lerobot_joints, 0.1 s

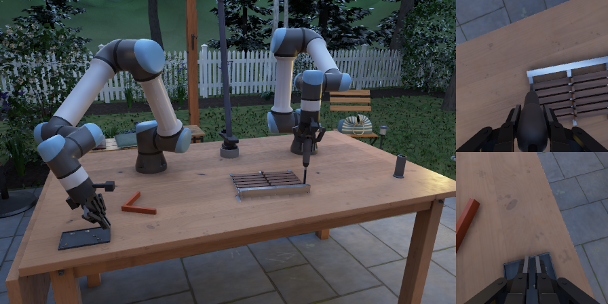R joints -42 28 99 114 70 -119, 618 -632 56, 7 41 -91, 96 -26 -5, 8. L joints 15 3 111 115 90 -5, 492 163 190, 2 0 -100, -34 -94 0, 34. Camera 1639 -570 612, -90 31 -32, 32 95 1
{"right_j1.pos": -42.2, "right_j2.pos": 28.3, "right_j3.pos": 99.3, "right_j4.pos": 113.6, "right_j5.pos": 70.2, "right_j6.pos": -118.9, "right_grip.pos": 9, "left_j1.pos": 15.0, "left_j2.pos": 2.9, "left_j3.pos": 111.0, "left_j4.pos": 115.1, "left_j5.pos": 89.5, "left_j6.pos": -4.6, "left_grip.pos": 40}

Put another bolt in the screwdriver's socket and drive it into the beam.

{"right_j1.pos": -42.2, "right_j2.pos": 28.3, "right_j3.pos": 99.2, "right_j4.pos": 113.6, "right_j5.pos": 70.2, "right_j6.pos": -118.9, "right_grip.pos": 10, "left_j1.pos": 15.0, "left_j2.pos": 2.9, "left_j3.pos": 111.1, "left_j4.pos": 115.2, "left_j5.pos": 89.6, "left_j6.pos": -4.6, "left_grip.pos": 29}
